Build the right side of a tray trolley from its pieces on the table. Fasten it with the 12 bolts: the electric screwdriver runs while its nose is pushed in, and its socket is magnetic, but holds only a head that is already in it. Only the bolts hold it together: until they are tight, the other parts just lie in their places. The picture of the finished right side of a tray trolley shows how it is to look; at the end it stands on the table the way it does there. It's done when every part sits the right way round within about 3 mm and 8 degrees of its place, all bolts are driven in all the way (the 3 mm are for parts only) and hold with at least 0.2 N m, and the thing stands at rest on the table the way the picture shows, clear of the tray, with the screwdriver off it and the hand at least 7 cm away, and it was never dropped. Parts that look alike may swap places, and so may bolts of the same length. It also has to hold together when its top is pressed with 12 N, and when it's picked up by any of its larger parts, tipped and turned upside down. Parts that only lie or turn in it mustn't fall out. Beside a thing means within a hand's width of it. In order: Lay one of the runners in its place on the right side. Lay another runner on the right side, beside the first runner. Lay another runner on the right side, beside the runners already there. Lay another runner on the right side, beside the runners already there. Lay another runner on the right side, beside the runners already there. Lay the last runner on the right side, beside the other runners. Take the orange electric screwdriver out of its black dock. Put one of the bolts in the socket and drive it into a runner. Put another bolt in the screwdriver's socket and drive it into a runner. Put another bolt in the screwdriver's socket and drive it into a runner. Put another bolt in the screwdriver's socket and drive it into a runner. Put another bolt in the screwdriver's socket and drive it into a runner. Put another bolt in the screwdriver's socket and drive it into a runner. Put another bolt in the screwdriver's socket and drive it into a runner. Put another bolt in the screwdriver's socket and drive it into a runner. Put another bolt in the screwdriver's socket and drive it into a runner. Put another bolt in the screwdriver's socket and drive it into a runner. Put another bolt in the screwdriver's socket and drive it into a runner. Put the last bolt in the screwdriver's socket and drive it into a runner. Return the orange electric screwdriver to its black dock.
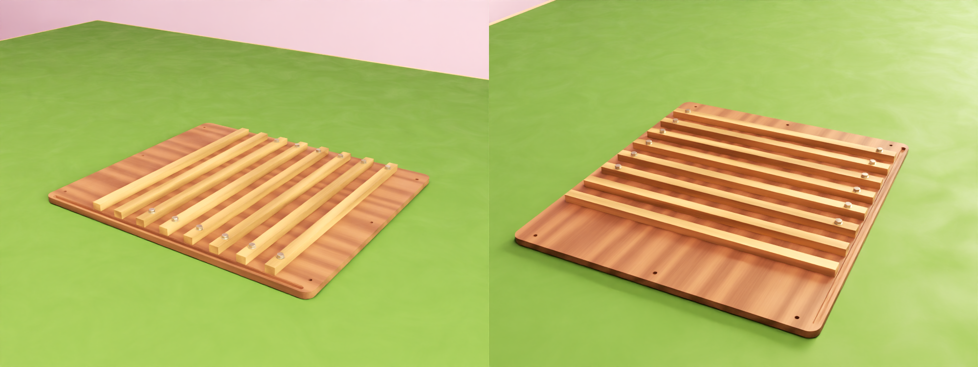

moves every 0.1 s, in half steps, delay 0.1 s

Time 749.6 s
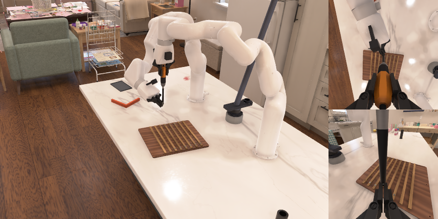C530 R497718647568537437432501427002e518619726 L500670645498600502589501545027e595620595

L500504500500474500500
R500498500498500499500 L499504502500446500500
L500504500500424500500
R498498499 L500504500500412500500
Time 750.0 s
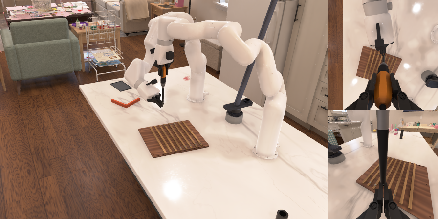C530 R497718647568537437432500427002e518619726 L499670645497600501573501568027e595620596

L501504498500428500500
L500504500500456500500
L502504501500508500500
L502504501500560500500
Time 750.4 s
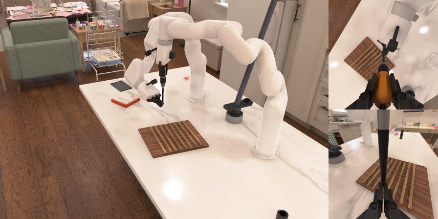C530 R497718647568537437432500427002e518619726 L499670645496600500538501592027e596619596

L500504500500594500500
L500504500499610497500
L500504500498616499500
L500504500500618500500
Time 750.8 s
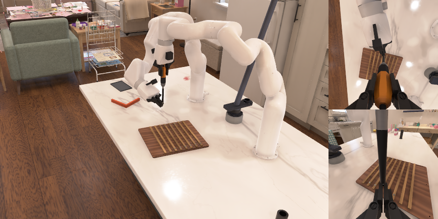C530 R497718647568537437432500427002e518619726 L500671645497600502589501546027e595619595

L501504498500608500500
L499504497500592500500
L499504497500546500500
L498504499500496500500
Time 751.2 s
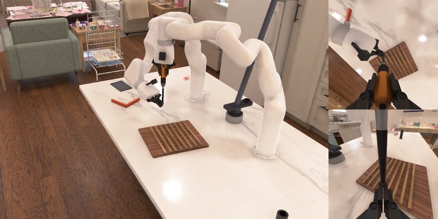C530 R497718647568537437432500427002e518619726 L500671645499600503597502477027e594620593

L498504499500452500500
L498504499500422500500
L498504499500412500500
L500504500500420500500
